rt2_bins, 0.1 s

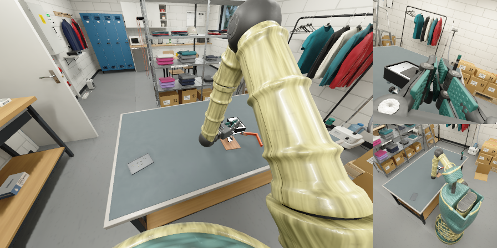R 680 -406 241, 40 -92 3, -92 -40 0, 6. Base. Head -9 38. Camera 135 -14 710, 78 -12 -62, -15 -99 0

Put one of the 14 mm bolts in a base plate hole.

0 128 128 128 128 128 128 255 128 128 128 128 128
